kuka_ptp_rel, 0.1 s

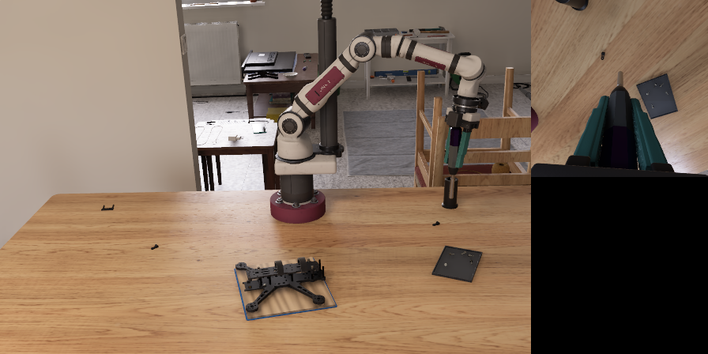R joints -74 37 70 -36 96 99, 151 428 216, 8 -15 -99, 79 61 -2, 28. Camera 1703 94 830, -92 -10 -38, -9 99 -6

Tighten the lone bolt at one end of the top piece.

PTP_REL {A1 2.88, A2 -0.32, A3 0.66, A4 0.24, A5 -0.50, A6 -0.22}
GRIP(0.0)
